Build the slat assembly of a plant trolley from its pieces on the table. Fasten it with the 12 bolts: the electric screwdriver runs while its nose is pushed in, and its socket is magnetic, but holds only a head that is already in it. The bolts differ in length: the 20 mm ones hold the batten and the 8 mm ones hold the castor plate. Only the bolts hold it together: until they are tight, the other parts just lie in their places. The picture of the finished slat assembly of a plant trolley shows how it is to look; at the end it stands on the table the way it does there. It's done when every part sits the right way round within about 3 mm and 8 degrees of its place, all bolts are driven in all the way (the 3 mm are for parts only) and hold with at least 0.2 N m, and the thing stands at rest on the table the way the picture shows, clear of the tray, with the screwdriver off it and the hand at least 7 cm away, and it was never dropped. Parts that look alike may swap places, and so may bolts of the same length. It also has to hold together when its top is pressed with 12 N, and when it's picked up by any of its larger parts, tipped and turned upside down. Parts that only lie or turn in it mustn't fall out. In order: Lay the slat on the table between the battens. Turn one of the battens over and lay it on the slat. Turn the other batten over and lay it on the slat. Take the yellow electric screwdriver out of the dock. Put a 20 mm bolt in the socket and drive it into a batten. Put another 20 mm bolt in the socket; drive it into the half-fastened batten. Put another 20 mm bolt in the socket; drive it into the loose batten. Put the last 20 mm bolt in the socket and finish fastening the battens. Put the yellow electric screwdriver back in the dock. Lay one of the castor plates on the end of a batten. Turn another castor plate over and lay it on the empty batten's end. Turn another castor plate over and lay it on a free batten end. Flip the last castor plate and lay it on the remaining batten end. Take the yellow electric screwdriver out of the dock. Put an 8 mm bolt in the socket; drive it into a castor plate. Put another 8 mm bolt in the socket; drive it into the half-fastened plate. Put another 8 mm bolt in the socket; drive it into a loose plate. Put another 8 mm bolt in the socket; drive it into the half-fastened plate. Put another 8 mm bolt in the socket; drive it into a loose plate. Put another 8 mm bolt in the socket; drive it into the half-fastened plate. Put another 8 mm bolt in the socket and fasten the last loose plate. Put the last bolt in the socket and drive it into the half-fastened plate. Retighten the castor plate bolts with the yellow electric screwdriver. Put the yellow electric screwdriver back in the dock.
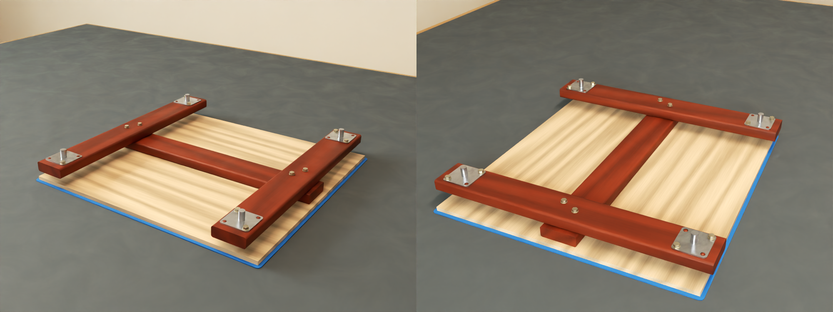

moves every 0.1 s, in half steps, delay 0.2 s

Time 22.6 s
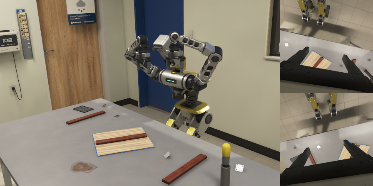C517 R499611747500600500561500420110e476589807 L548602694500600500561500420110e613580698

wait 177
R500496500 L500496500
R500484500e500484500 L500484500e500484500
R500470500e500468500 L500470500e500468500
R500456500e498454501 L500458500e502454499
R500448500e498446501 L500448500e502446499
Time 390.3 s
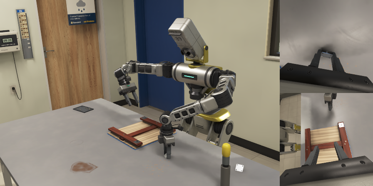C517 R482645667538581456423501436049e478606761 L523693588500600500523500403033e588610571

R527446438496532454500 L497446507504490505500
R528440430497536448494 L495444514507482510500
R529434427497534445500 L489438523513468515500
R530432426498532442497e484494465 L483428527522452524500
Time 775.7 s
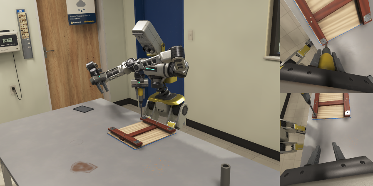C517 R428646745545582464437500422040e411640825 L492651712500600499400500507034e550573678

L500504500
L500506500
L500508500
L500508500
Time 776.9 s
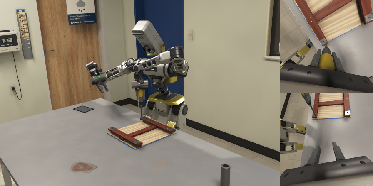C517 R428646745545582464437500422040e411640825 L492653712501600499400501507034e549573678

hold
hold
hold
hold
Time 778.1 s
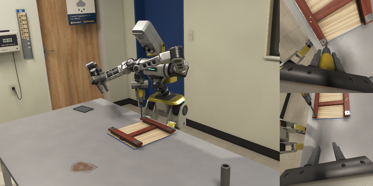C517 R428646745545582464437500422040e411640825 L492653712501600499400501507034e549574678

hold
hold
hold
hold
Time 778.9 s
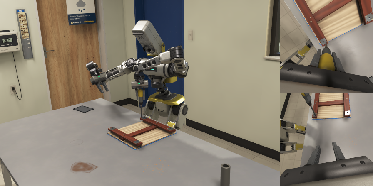C517 R428646745545582464437500422040e411640825 L492653712501600499400501507034e549574678

hold
hold
hold
hold
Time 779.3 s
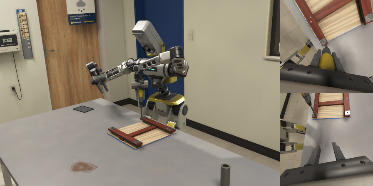C517 R428646745545582464437500422040e411640825 L492653712501600499400501507034e549574678

hold
hold
hold
hold
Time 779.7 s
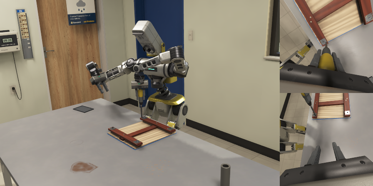C517 R428646745545582464437500422040e411640825 L492653712501600499400501507034e549574678

hold
hold
hold
hold
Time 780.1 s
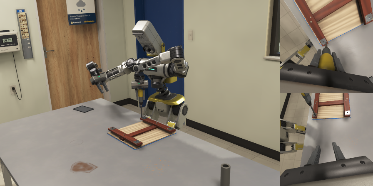C517 R428646745545582464437500422040e411640825 L492653712501600499400501507034e549574678

hold
hold
hold
hold
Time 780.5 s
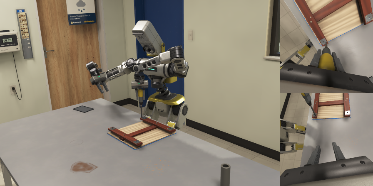C517 R428646745545582464437500422040e411640825 L492653712501600499400501507034e549574678

hold
hold
hold
hold
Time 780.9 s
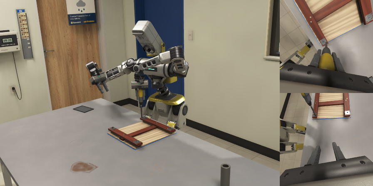C517 R428646745545582464437500422040e411640825 L492653712501600499400501507034e549574678

hold
hold
hold
hold
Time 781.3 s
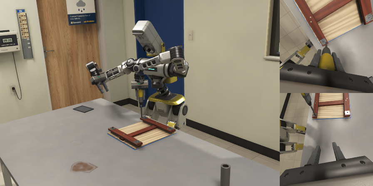C517 R428646745545582464437500422040e411640825 L492653712501600499400501507034e549574678

hold
hold
hold
hold
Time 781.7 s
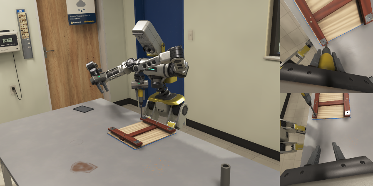C517 R428646745545582464437500422040e411640825 L492653712501600499400501507034e549574678

hold
hold
hold
hold
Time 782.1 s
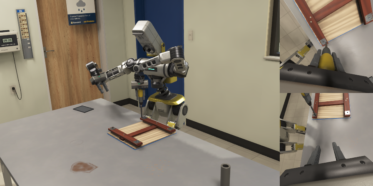C517 R428646745545582464437500422040e411640825 L492653712501600499400501507034e549574678

hold
hold
hold
L500502500
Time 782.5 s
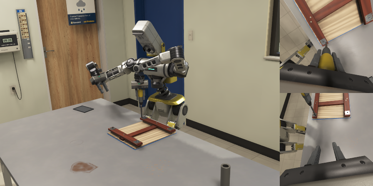C517 R428646745545582464437500422040e411640825 L492653712501600499400501507034e549574678

L500494500
L500490500
L498490501
L498478501
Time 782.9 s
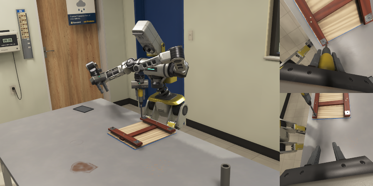C517 R428646745545582464437500422040e411640825 L492652712500600499400501507034e550573678

L500468500e509482509
L500464500
L500466500
L502476499
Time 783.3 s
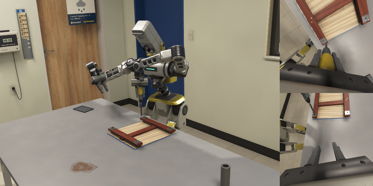C517 R428646745545582464437500422040e411640825 L491647712500600499400500507034e551572678

hold
hold
hold
hold
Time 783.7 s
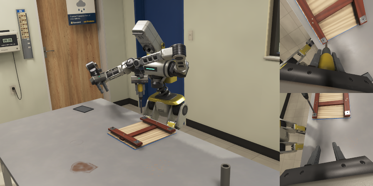C517 R428646745545582464437500422040e412640825 L492644712500600499400500507034e553570679

hold
B500500502
R502500496 L503498500 B499500507
R505500489500498500500 L508498497500498500500 B499500514
R507500483500494500500 L512498493500494500500 B498500522
R511500477500492500500 L516500491500494500500 B498500529
R512500476500492500500 L519498491500494500500 B497500537
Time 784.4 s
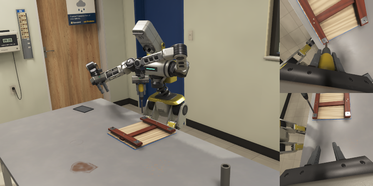C517 R429646744545582465438500422040e411640822 L493644712500600499400500506034e556570680

R514500478500494500500 L520498493500492500500 B496500544
R514500478500494500500 L520498493500492500500 B495500550
R513500481500494500500 L518498494500494500500 B495500556
R513500483500494500500 L516498495499496498500 B495499562
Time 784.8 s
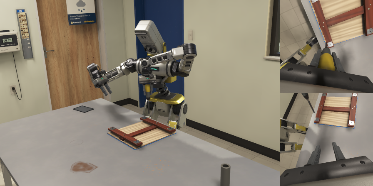C517 R438646729551582473452500412040e409641803 L506644708500600499401500489034e571570684

R514500485500494500500 L516500498499494498500 B495499567
R514498485 L514498499500494500500 B494500571
R513500488498496501500 L514498499500496500500 B493500575
R515500489498496501500 L513498501500496500500 B493500579
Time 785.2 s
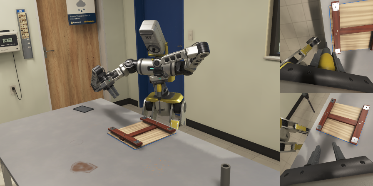C517 R452646714555582484470501405040e410642778 L523644706501600499404501470034e594570695

R511500492500496500500 L510498503500496500500 B493499582
R510500493 L508498501 B493499584
R506500495500498500500 L506498501500498500500 B493499585
R504498499 L504498502 B493500585
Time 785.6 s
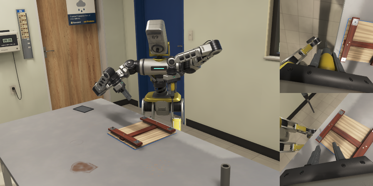C517 R474646698557582498496500400040e419642750 L545644710501600499416500446034e617571716

R503500500 B493500585
R503500500 B493499585
R500500500 B493499583
R496500501 L497498500 B493499581
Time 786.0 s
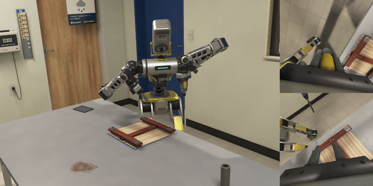C517 R505646689555582515525501403040e434642724 L569644721501600500435500424034e634571744

R493500500 L496498498 B493500578
R491500501500502500500 L495498496500502500500 B494500575
R488500501500504500500 L494500495 B494500570
R487500499500504500500 L493500493500504500500 B494499566
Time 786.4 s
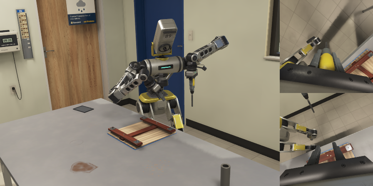C517 R529646688550582528548500412040e452642706 L584644734501600500455500411034e642571772

R483500497500504500500 L491498491500504500500 B495499560
R482500499500504500500 L490496490500504500500 B496500555
R480500497500506500500 L491498487500506500500 B496500549
R480500497500506500500 L491498487500506500500 B496500542
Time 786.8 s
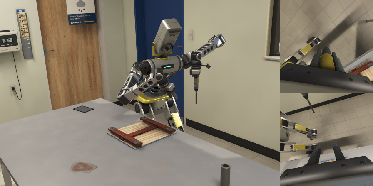C517 R547646692545582536562501422040e468642695 L593644746501600500471500404034e643571795

R478500496500506500500 L489498488500506500500 B497500535
R476500495502506499500 L488498487500506500500 B498500527
R475500493500506500500 L488500484500506500500 B498500520
R474500492500506500500 L488498484500506500500 B499500513
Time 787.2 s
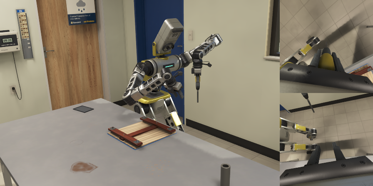C517 R556646695541582540569501427040e476641690 L597644753501600500480500402034e641570807

R475500493500506500500 L488498484500508500500
R476500495500506500500 L489498485500506500500 B506500501
R480500497500506500500 L491500487500504500500 B515500501
B527500503
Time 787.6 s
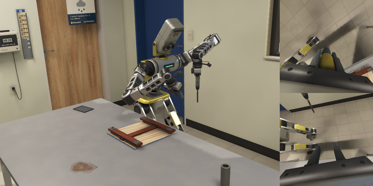C517 R555646695542582540568501427040e474640690 L596644753501600500479500402034e639570808

R500502497 B538500505
R503500498 L503498500 B547500505
R504500499500498500500 L503498500 B554500506
B560501507
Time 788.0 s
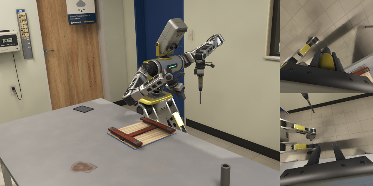C517 R559646687542582539567500426040e478640683 L602644745501600500478500402034e644570799

R504502499 L503500500 B565501508
B568501507
B568500507
B567500507
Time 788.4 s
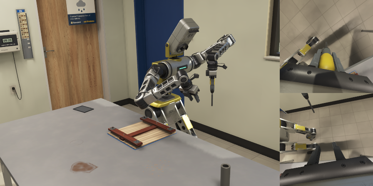C517 R579646669541582540569500428040e498640663 L620644728501600500480500402034e661570783

L498498501 B563500507
B558501507
B551501506
R497498502 B543500505
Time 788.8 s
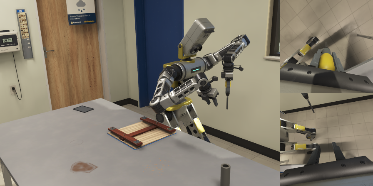C517 R601646649540582541570501429040e520640641 L641644708501600500482500402034e681570765

R496498501 L497498500 B533500504
R494500499 L496498498 B523500503
R494500499500502500500 B512500501
R493498500 L497496500500502500500 B503500498
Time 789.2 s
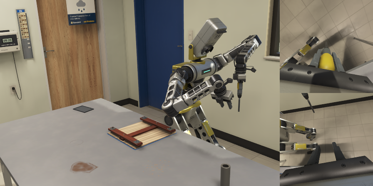C517 R615646637540582541571501430040e535640626 L654644697501600500483501401034e694570753

R490498500499502498500 L495496496 B500500493
R486498498499504498500 L493498493499504498500 B502500487
R484500495500506500500e480500507 L493500488500504500500 B505500481
R481502494501506502500 L492498486500506500500 B506500474
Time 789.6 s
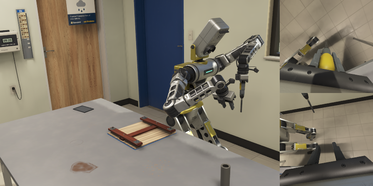C517 R616646633541582541570500429040e534639625 L656644693501600500482501402034e696570749

R478500496500506500500 L489498485500506500500 B507500467
R476500498500506500500 L488498487500506500500 B508499461
R478500496500506500500 L488498487500506500500 B510499455
R480500497 L489498488500506500500 B511500450
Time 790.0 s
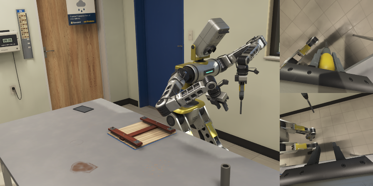C517 R606646629545582536561500421040e523639630 L652644684501600500471501404034e696570737

R480500500500504500500 L490498490500506500500 B512500444
R481500501500506500500 L491500491500506500500 B512499439
R481500501500506500500e482498516 L489500491 B513499435
R481500501500504500500 L487498492500504500500 B514499431
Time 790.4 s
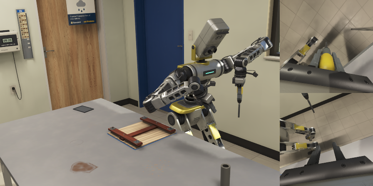C517 R591646625550582528549500413040e505636640 L645644671501600500456501410034e696570714

R485500503500504500500 L491498494498504501500 B515499427
R487500502e494506512 L491498494498504501500 B516499423
R488500504500504500500e500514507 L490498497500504500500 B517499420
R489502505e504518505 L492498496e489494498 B517499418
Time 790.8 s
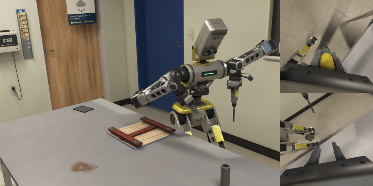C517 R565646623556582513523500403040e487635659 L630644653501600500434500425034e691571686

R491502504e505516504 L493498497500502500500 B517499416
R492500503500502500500e507516500 L493498500 B517499415
R495500504 L496500501500502500500 B518498414
R495500504e508514497 L497498500500502500500 B518498413
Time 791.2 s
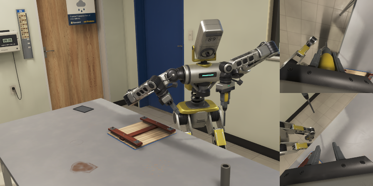C517 R540646627558582499497500400040e476639681 L611644640501600499417500445034e678570657

L497498500 B518498413
Re507512493 B518499414
B517499415
R503500498 L502498499 B517499417
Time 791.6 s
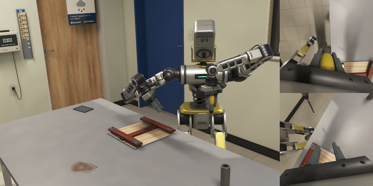C517 R520646636556582485474500403040e471642705 L591644632501600499406500466034e658570631

R503500498 L504496499 B517499419
R504500495 L506498498500498500500 B516499422
R504500492500498500500 L506498498 B515499425
R504500492500496500500 L506498501500498500500 B515499428
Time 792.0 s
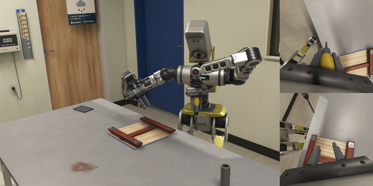C517 R500646652549582470448500414040e471643727 L567644628500600499400500493034e634570611

R504500492 L506498498500496500500 B514499432
R505500489500496500500 L509500496500496500500 B513499437
R505500486500496500500e492490489 L511498495500496500500 B512499442
R504500485500496500500 L510498493500496500500 B511499447
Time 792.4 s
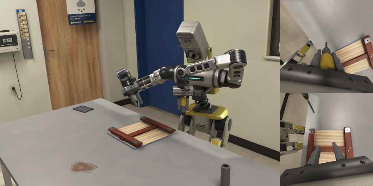C517 R488646666543582461433500426040e475642746 L549644630500600499401500513034e611570599

R504500485500496500500e489488488 L511498492500496500500 B510500452
R504500482500496500500 L512498493500496500500 B509500458
R504498482500496500500e490492483 L513498491500494500500 B507500464
R503500480500494500500 L510498490500494500500 B506500470
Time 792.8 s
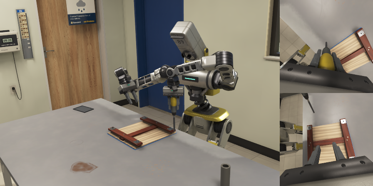C517 R482646675538582456424500435040e479641758 L538644632500600499403500525034e594570592

R503500480500494500500e489496481 L511498492498494501500 B505500476
R504500478500494500500 L513500491500494500500 B504500483
R504498478500494500500 L515498489500494500500 B502500490
R504500478500494500500 L515498489500494500500
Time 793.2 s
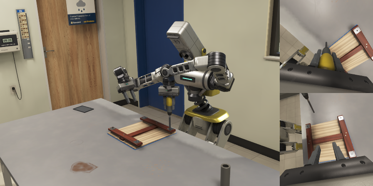C517 R478646680535582454420500440040e480640762 L532644633500600499405500531034e585570589

R505500479500494500500e489500478 L512498489500494500500
R503500483500496500500 L509500491
R500500490500498500500 L506498495500498500500
R500500497
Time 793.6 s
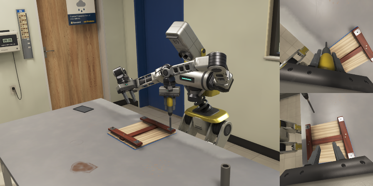C517 R478646677536582455422500438040e479641759 L533644631500600499404500528034e586570587

hold
hold
R500500500
R502500499
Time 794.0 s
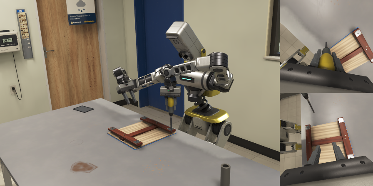C517 R478646676537582456423500437040e478641757 L534644631500600499404500527034e587570586

L502500499
R500500500 L500498500
hold
hold
hold
